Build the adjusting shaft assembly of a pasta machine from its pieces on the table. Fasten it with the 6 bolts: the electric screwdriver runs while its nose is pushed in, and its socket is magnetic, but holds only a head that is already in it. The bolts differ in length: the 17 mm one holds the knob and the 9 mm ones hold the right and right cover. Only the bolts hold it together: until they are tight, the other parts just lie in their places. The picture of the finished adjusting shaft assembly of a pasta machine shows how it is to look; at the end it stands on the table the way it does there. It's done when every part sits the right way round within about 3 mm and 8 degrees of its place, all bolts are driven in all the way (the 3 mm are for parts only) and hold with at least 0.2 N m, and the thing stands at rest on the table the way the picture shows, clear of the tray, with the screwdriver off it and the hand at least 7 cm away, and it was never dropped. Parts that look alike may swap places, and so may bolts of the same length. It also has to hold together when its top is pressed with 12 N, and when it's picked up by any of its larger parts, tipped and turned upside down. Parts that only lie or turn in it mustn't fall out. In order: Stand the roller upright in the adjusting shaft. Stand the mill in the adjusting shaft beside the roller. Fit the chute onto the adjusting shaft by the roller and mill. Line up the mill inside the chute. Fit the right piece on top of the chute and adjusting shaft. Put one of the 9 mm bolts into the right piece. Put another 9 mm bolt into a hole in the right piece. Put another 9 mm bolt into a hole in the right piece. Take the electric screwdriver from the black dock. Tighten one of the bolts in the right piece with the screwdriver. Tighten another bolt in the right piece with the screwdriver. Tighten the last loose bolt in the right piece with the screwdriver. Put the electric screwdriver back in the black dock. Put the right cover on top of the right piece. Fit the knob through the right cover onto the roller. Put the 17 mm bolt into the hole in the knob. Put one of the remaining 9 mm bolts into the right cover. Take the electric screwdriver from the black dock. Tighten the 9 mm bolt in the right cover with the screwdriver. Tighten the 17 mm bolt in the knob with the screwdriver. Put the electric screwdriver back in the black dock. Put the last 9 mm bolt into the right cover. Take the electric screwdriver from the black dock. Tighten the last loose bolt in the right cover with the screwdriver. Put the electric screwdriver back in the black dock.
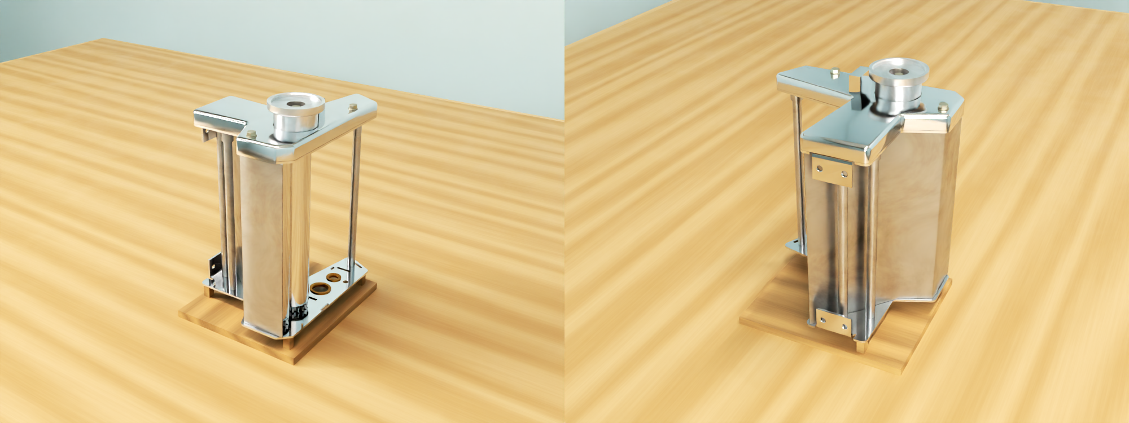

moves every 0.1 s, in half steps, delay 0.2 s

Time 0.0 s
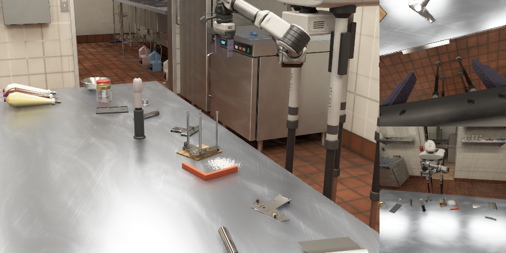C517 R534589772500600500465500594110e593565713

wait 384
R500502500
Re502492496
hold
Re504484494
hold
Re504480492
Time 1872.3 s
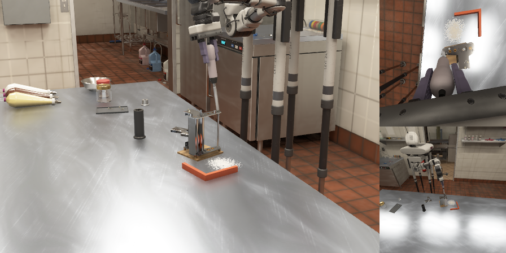C517 R518581689519597485423505436035e579533752

R508502494506532504500
R506502494506534504500
R506502494506534506500
R508502496506532506500
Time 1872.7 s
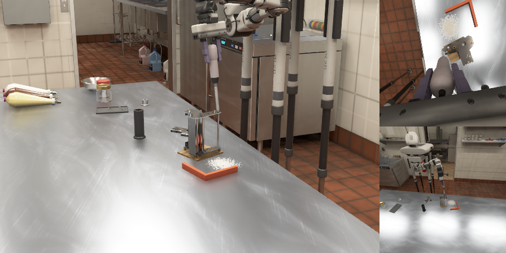C517 R520581688513598486410506457035e582535752

R506502496506532506500
R506502496506532504500
R506502496504532506500
R508502496504534506500
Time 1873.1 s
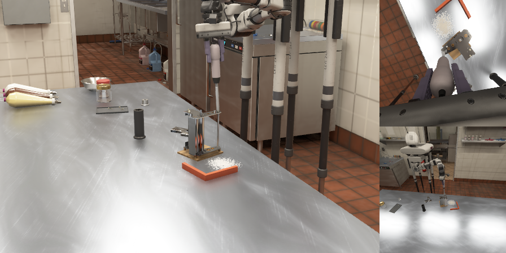C517 R521580687507599488402505481035e585537752

R506502496504534506500
R506502494504532506500
R506500496504528506500
R504502498502516504500
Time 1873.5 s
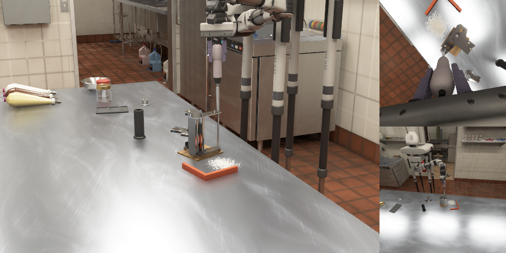C517 R523580686501599490400502505035e587539753

R500500500500506502500
hold
R498500500
hold
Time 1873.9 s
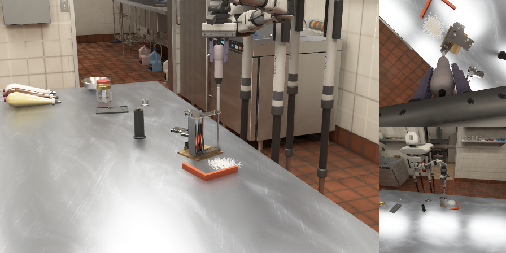C517 R524580686499600491401500516035e588540753

hold
hold
hold
hold
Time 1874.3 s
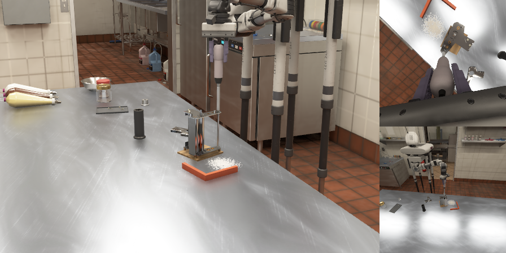C517 R524580686499600491401501516035e588540753

hold
hold
hold
hold
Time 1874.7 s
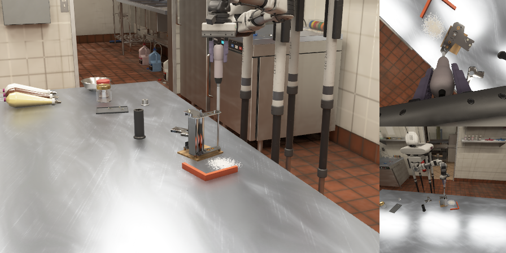C517 R524580686499600491401501516035e588540753

hold
hold
hold
hold
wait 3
